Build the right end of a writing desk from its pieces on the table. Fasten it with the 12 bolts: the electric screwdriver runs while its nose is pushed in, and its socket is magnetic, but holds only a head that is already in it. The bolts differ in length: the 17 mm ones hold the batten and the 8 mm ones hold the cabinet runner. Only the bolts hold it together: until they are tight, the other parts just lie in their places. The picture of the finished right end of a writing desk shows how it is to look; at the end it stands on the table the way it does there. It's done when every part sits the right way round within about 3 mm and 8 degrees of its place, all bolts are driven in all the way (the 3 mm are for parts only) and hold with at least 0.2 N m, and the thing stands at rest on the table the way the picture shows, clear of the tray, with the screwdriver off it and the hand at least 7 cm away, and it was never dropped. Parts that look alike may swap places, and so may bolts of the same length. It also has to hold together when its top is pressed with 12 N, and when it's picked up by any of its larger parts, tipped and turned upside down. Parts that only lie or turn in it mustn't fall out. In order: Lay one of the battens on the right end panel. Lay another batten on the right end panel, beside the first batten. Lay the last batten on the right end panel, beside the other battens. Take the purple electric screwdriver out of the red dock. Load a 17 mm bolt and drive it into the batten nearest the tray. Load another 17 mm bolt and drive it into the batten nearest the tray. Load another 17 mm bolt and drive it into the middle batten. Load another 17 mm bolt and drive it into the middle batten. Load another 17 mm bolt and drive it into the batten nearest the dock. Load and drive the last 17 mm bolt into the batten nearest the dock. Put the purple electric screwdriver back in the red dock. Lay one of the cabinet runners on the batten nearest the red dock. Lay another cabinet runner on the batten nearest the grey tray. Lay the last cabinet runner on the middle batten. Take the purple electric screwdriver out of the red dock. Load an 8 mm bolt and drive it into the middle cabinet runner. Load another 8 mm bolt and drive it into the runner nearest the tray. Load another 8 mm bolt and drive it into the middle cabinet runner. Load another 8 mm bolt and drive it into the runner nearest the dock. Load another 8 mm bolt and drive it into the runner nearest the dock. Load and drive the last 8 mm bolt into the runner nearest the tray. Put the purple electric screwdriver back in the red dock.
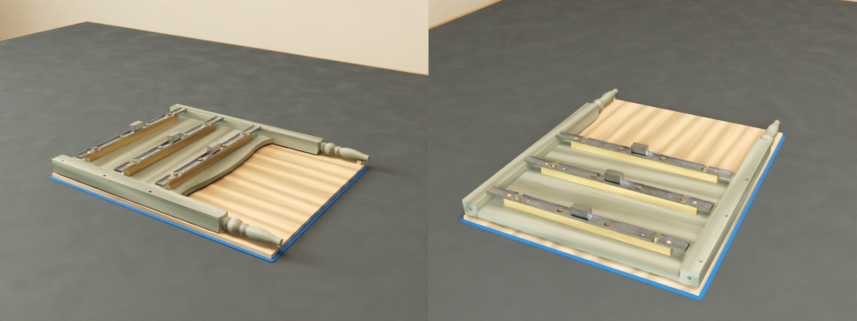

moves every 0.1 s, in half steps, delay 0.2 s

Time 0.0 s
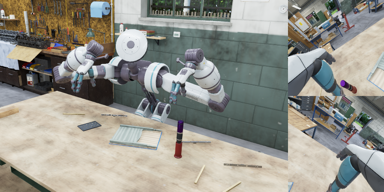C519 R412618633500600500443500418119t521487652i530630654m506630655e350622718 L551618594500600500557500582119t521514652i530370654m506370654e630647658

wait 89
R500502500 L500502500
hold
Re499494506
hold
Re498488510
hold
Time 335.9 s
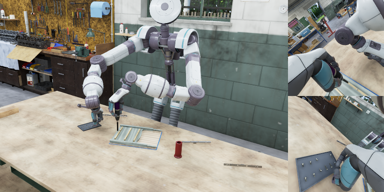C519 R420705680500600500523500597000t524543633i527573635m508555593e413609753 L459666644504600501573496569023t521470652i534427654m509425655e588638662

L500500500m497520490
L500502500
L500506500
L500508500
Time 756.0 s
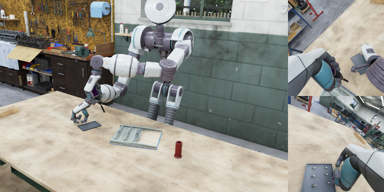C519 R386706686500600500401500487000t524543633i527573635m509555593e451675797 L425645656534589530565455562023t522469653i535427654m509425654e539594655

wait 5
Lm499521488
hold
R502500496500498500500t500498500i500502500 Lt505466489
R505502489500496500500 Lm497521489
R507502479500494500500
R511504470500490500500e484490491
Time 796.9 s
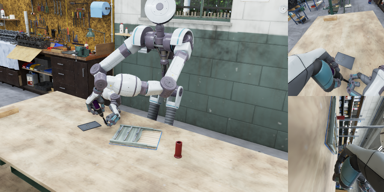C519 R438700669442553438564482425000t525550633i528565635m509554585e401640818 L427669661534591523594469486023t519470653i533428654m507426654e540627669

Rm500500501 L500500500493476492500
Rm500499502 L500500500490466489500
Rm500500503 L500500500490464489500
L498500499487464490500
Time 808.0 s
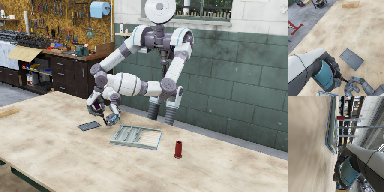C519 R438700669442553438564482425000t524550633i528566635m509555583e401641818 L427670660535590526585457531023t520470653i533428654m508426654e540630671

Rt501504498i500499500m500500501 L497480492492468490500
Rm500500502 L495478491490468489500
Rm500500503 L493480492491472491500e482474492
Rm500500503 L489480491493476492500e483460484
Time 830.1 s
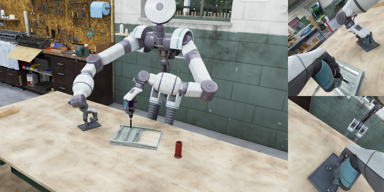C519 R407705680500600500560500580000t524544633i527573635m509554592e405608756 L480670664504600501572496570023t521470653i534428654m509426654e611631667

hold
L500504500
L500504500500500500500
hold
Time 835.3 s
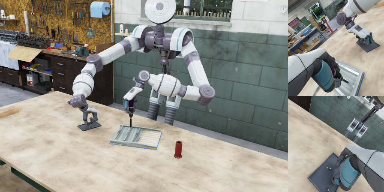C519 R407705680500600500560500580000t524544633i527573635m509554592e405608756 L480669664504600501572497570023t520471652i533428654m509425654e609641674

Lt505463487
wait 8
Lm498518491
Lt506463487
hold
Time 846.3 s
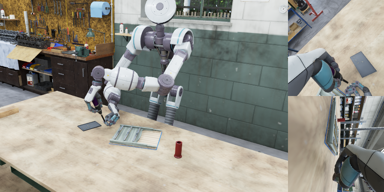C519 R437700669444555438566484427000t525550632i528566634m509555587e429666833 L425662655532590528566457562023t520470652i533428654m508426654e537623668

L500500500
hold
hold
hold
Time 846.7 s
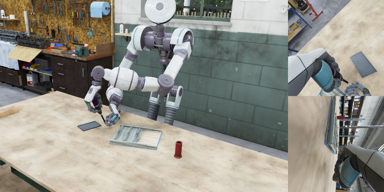C519 R437700669442553439564483425000t525550632i528566634m509555587e437671833 L424663655532590528566457562023t520470652i533428654m508426654e537623669

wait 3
Li498516494
hold
L501500503m500518491
L503506508
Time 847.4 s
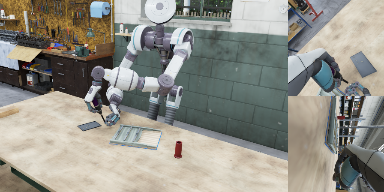C519 R438701669442553439564483425000t525550632i528566634m509555587e438671834 L425663655532590528566457562023t520470652i533428654m508426654e537623668

L506512516
L509516519t504463488m498518491
L510516518
L508516512
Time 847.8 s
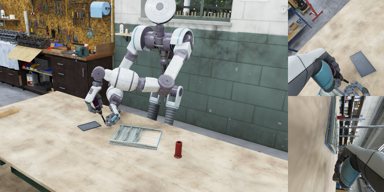C519 R438701669442553439564483425000t525550632i528566634m509555587e438671834 L425664657532590528566457562023t520470652i534429654m510425654e537624669

L506512507
L503508503
L501504503
L501504503t505464488
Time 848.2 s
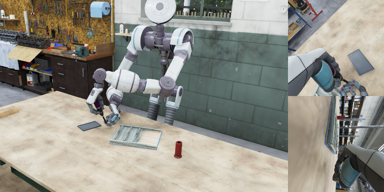C519 R438701669442553439564483425000t525550632i528566634m509555587e438671834 L427668660532590528566457562023t520470652i534428654m508425654e540627670

hold
hold
hold
hold
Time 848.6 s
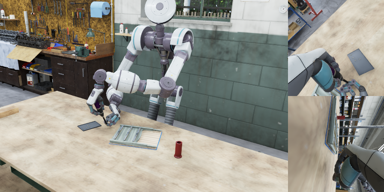C519 R438701669442553439564483425000t525550632i528566634m509555587e438671834 L427669660532590528566457562023t520470653i534428654m508425654e540628670

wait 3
L500500500
L501500498503510503500
L503500499507524508500
L505498502511532509500
R502498501 L505496504511534509500
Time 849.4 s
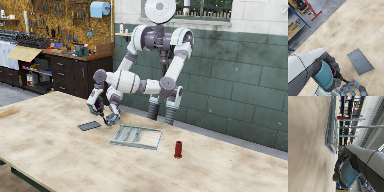C519 R438701669442553439564483425000t525550632i528566634m509555587e438671834 L427669660532590528568457560023t520470653i534428654m508425654e540628670

L504496506510534511500
L501496507512534512500
L499498506512534512500
L498498504513534510500
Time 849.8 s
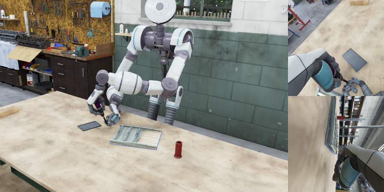C519 R438701669442553439564483425000t525550633i528566634m509555587e438671834 L428669661532591526584460535023t520470653i534428654m508425654e544629669

L497500501513532510500
L497500501512532512500
L500502500510534511500
L503500499510534511500
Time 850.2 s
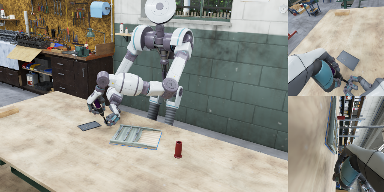C519 R438700669442553439564483425000t525550633i528566634m509555587e438671834 L427669662532591526592464512023t520470653i534428654m508425654e544629669

Rt499502499 L505498498513534510500
Ri500498499 L504498500513532510500
L504498502505514504500
L501500503495486496500
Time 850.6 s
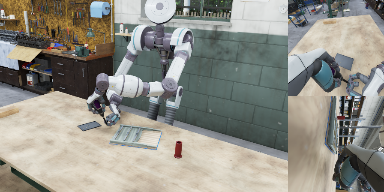C519 R438701669442553439564483425000t525550633i528566634m509555587e438671834 L428669661531592526595473482023t520470653i534428654m508425654e542629670

Rt500503498i501497499m500500499 L499498502492470490500
Rt500504498m500500498 L499500502490466489500
Rt499502499i500498500m500500499 L498500499488464488500
L498502499488464488500t505463488
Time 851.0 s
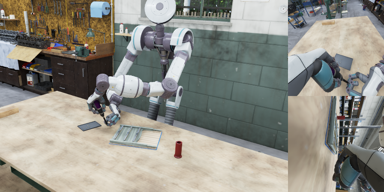C519 R438700669442553438564483425000t525550633i528565634m509555586e438671834 L428669661531591526595470492023t520470653i534428654m508425654e543629670

Rm500500501 L498502499489464491500
L500502500489464491500
L501500498488464488500
Rt499504498 L501500498488466488500
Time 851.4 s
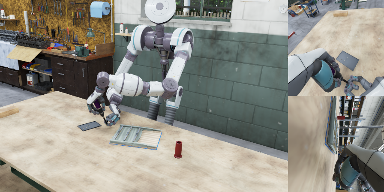C519 R438701669442553439564483425000t524550633i528565635m509555585e438671834 L427669661532591527592463516023t520470653i534428654m508425654e544629670

L500500500488466488500
Ri501498499 L500502500490464489500i496517493
Rt500505497i501497498 L500500500489464491500
Rt500506497m500500499 L500500500487466490500
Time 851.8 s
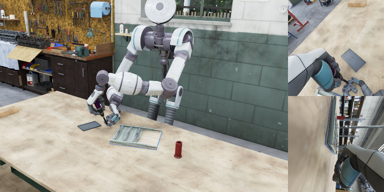C519 R438701669442553439564483425000t524550633i528565635m509555586e438671834 L427669661533590528579458544023t520470653i534428654m508425654e542629670

Rt500504498i500498499 L500500500494486495500
L499500502503512503500
L502500501509530509500
Rm500500501 L501498503510534511500
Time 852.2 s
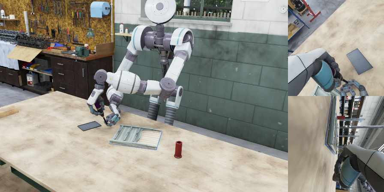C519 R438701669442553439564483425000t525550633i528565634m509555585e438671834 L427669661532590528568457559023t520470653i533428654m508425654e540629671

L501498503512534512500
L503498503513534510500
Rt499505498 L501498503509524509500
Rt500505497i501497498m500500499
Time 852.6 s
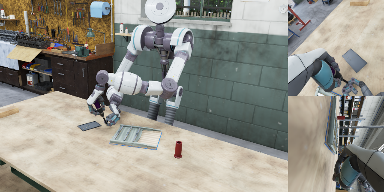C519 R438701669442553439564483425000t525550633i528565635m509555586e438671834 L427669661532591527584460535023t520470653i533428654m508425654e543630670

Rt500506497 L502500501
Ri501496498m500500498 L502500501500500500500
Rt500507496m500500498 Li498517493
Ri500495498m500500498
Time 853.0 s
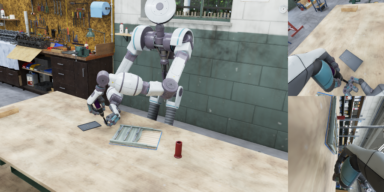C519 R438701669442553439564483425000t525550633i529565634m509555585e438671834 L427669661532591527588461528023t520470653i533428654m508426654e544630670

Ri500494497m500500498 Le467570568
Rt500508495i501494497m500500498 L500500500500498500500
Rt501509495m500501498 L500504504500492496500e487526525
R497492497t500507496i501496498 L498488495494486495500e500480485
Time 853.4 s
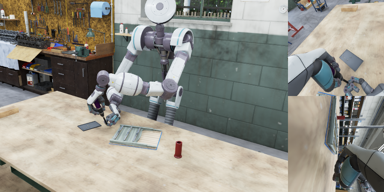C519 R438700669442553439564483425000t524550633i528565635m509555583e438671834 L427669661531591527588462527023t521470653i535428654m508425654e540639679

R501500498t500504497i500498499 L497490497493478492500e500474480
Rt500503498i500499500m500499502 L496486494492472490500e498468475
Rm500499504 L494482493490468489500e495462472
L494482493489468491500e494458473
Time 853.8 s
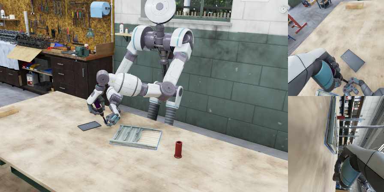C519 R438700669442553438564483425000t524550633i528565635m509556581e438671834 L427668661532591527583459537023t521470653i535428654m508425654e540636676

Rm500500503 L491480491491472491500e490456478
L490480489494478493500
Rt501504498 L488482488495488496500
L489486491
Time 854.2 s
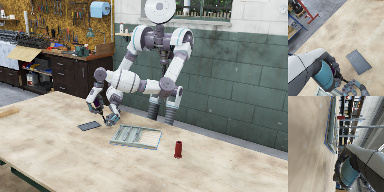C519 R438700669442553439564483425000t524550633i528565635m509555585e438671834 L425664659533590528568457559023t521470653i535428654m508425654e537626670

Rm500500501 L492488494
hold
hold
hold
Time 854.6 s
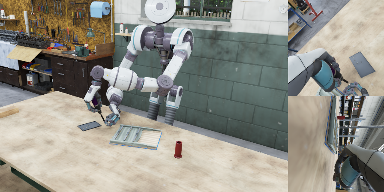C519 R438700669442553439564483425000t524550633i528565635m509555586e438671834 L424662657533590528565457562023t521470653i535428654m508425654e535624670

hold
R500500500 L500498500500498500500
hold
hold
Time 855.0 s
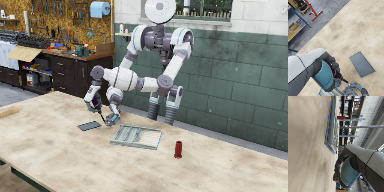C519 R438700669442553439564483425000t524550633i528565635m509555587e438671834 L424662657533590528565457562023t521470653i535428654m508425654e535625670

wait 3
L504502502t505463487
Rt502504497 L506508505
L512516508
L513520510
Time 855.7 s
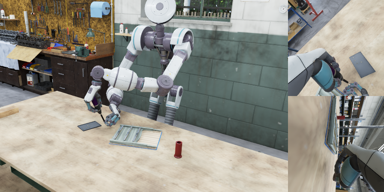C519 R438700669442553439564483425000t524550633i528565635m509555587e438671833 L424663657533590529565457562023t521470653i535428654m508425654e536625670

L511518509
L507514508e512506499
L505510504
L503506503
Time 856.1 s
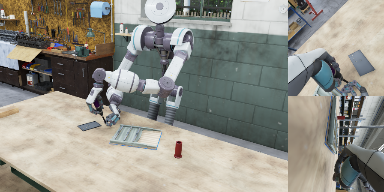C519 R438701669442553439564483425000t524550633i528565635m509555587e438671834 L426667659532590529565457563023t521470653i535428654m508425654e539628671

L503504503
L504504502
hold
R500498500
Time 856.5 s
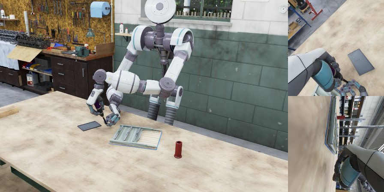C519 R438701669442553439564483425000t524550633i528565635m509555587e438671834 L427669660533590529565457562023t521470653i535428654m508425654e540629671

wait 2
R500498500
hold
L498500499
L498500499500502500500
L500500500505514504500
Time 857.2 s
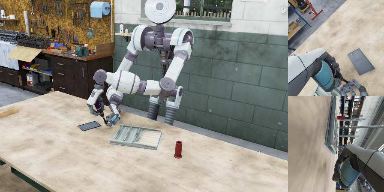C519 R438701669442553439564483425000t525550633i528565635m509555587e438671834 L427670660533590529565457562023t521470653i535428654m508426654e539629671

L502498501509526509500
L505498502510532511500
L505498502510534511500
L504498506512534512500
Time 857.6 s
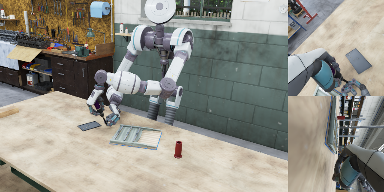C519 R438700669442553439564483425000t525550633i528565635m509555587e438671834 L427669660533590528576457549023t521470653i535428654m508425654e542629670

L501498507512534512500
L499498506511536509500
L498500505511534509500
Rt500505497 L497500503512534512500
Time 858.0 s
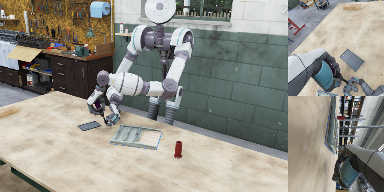C519 R438701669442553439564483425000t525550633i528565635m509555587e438671834 L428669661532591527588461528023t521470653i535428654m508425654e544630670

Rm500500499 L498502499512534512500
Rt500506496i500497499 L501500498513534510500
Rt500507496m500500498 L501500498513534510500
Rm500500498 L503498499510534511500
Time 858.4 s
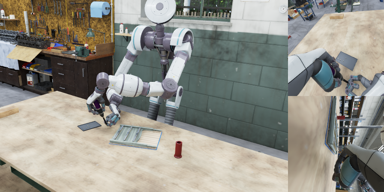C519 R438701669442553439564483425000t525550633i528565635m509555586e438671834 L427669661532591526595468498022t521470653i535428654m508426654e542630670

Rt501508495i501496498m500500497 L504498500508530510500i495517493
Ri501495498 L504498502503508503500
Rt501509495m500500498 L502498501496482494500i496517493
Rt501509494i501494497m500500498 L499498502490468489500
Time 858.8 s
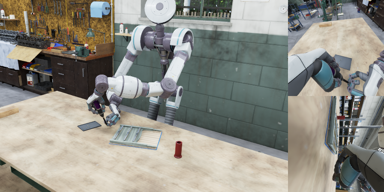C519 R438700669442553439564483425000t525550633i528565635m509555584e438671834 L428669661531592525594475478023t521470653i534428654m508426654e541629671

Rt501510494 L499500502490464489500
Rt501509495m500501498 L500500500490464489500
Rt501506496i500498499m500500499 L500500500490464489500
Rt500504497i499499500m500500502 L500500500488466488500
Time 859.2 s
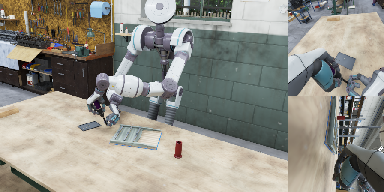C519 R438701669442553439564483425000t525550633i529565635m509555581e438671834 L428669661532591527594466504023t521470653i534428654m508425654e543630670

Rm500499504 L500500500488466488500
Rm500499504 L500500500490464489500
Rm500500503 L500500500490464489500
Ri500499500 L500500500488466488500
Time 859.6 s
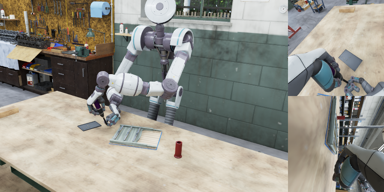C519 R438701669442553439564483425000t525550633i528565635m509554584e438671834 L427669660532591527587460530023t521470653i534428654m508425654e543630670

Rm500500502 L497500501488466488500
L500500500488464488500
L500500500490468489500
L499498502497490497500
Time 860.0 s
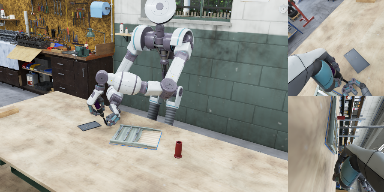C519 R438701669442553439564483425000t525550633i528565635m509554586e438671834 L427670660532590528572457554023t521470653i534428654m508425654e541630671

L501498503505518504500
L501498503511532509500
L502498501513534510500
L501500503512534512500
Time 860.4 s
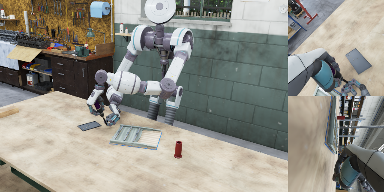C519 R438700669442553439564483425000t525550633i528565635m509554587e438671834 L427670660533590527576458549023t521470653i534428654m508425654e541630671

Rt500505497 L501500503510532511500
Rt500506497i500498500m500500499 L501500503508522506500
Rt500506496i500497499 L502498501
Rt500507496m500500498
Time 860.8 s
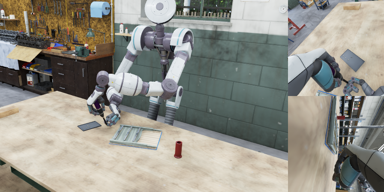C519 R438701669442553439564483425000t525550633i528566635m509554587e438671834 L427670660532591527588461528023t521470653i534428654m508425654e543631671

Ri501496498m500500498
Rt501508495m500501498
Ri501495498m500501498 Lt504463487
Rt501509495m500501498 Le467566568
Ri501494497m500500498 L500498500500496500500
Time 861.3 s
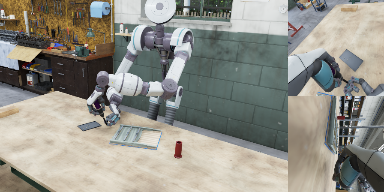C519 R438700669442553439564483425000t525550633i528565635m509554584e438671834 L427669660532591527588461527023t521470653i534428654m508425654e543631671

Rt501510494m500500498 L500502504497490497500e488522521
Ri501494497m500500498 L497488497492484494500e502478481
Ri501493497m500500498 L497488497493476492500e499470478
Rt501511493m500500498 L496486494492470490500e499466473
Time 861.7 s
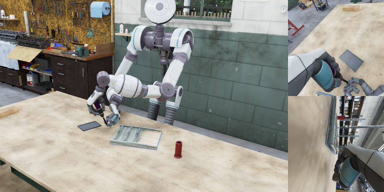C519 R437700669442553438564483425000t525550633i528565635m509555582e438671833 L427669660532591527586461532023t521470653i534428654m508425654e539638677

L494482493490470489500e495460472
L494484493489470491500e494460473
L493480492491472491500e490460478
Rm500501499 L492480490494480495500
